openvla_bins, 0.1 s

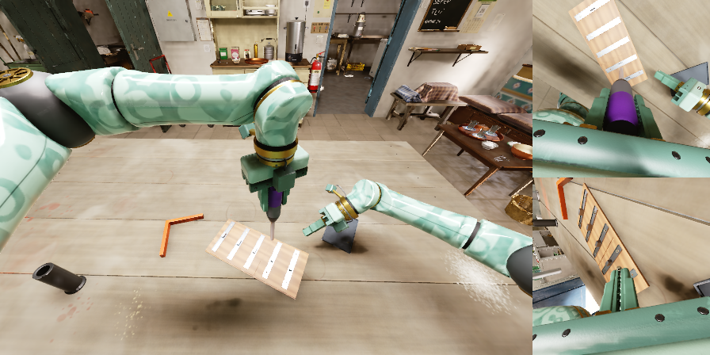R 130 170 557, -75 58 31, 55 27 79, 2. L 16 51 379, 1 74 68, 91 -28 30, 33. Base. Camera 1339, 0 -73 -68

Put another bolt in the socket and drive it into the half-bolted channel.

120 129 124 152 105 127 8 128 128 128 128 128 128 54 128 128 128
